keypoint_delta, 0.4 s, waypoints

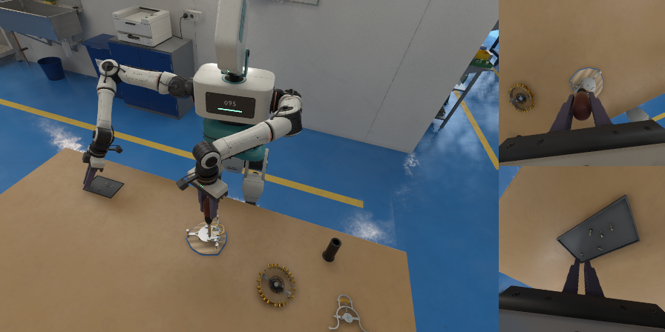R -667 922 815, -43 87 -26, 51 0 -86, 12. L -86 742 554, -1 100 0, -78 -1 63, 35. Base. Camera 954, 5 68 73, 100 -7 0

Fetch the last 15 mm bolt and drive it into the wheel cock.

R500500500 L500500499508500493492500506 B500500500
